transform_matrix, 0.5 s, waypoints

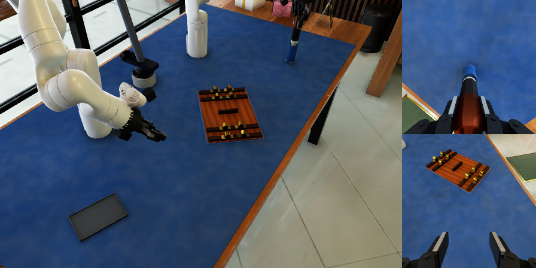R 381 -373 960, 15 61 -77, 97 -25 0, 60. L 469 503 962, 3 2 -100, -74 68 -1, 30. Camera 875 -877 1617, -40 60 -70, 83 55 0
right matrix: 0.194 0.969 0.154 0.381 0.749 -0.248 0.615 -0.373 0.634 -0.004 -0.773 0.960; gripper: 0.060
left matrix: -0.677 -0.735 0.029 0.469 -0.735 0.678 0.018 0.503 -0.033 -0.009 -0.999 0.962; gripper: 0.030

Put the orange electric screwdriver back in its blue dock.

left matrix: -0.671 -0.741 0.028 0.468 -0.741 0.671 0.018 0.503 -0.033 -0.009 -0.999 0.954; gripper: 0.000
